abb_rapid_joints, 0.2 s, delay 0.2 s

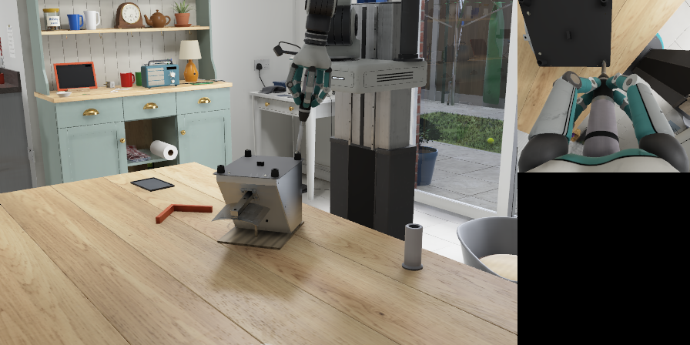R joints -42 0 142 -14 40 -109, 321 184 351, 10 -12 -99, -94 30 -13, 25, tips 0 -21 146, 19 -7 147, 12 16 146, -12 16 147, -20 -7 147. Torso joints 835. Base. Camera 1339 1481 571, -54 -81 -24, -83 56 -2
MoveAbsJ [-42.1,0.0,141.9,-13.9,39.5,-108.9], vmax, fine, tool0;
g_MoveTo 24.8;
Set_thumb [0.0,-21.2,145.7];
Set_index [19.1,-6.5,147.0];
Set_middle [11.8,15.9,145.9];
Set_ring [-12.1,16.1,146.7];
Set_little [-20.4,-6.7,146.7];
Set_torso [834.8];
Set_base [0.0,0.0,0.0];

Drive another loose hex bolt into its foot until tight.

MoveAbsJ [-41.7,0.0,142.0,-14.2,39.3,-109.0], vmax, fine, tool0;
g_MoveTo 9.7;
Set_thumb [-3.0,-1.2,133.7];
Set_index [-6.9,0.6,130.0];
Set_middle [-1.4,-1.0,133.8];
Set_ring [2.8,-8.9,127.7];
Set_little [8.7,1.8,127.7];
Set_base [-0.2,0.0,0.0];
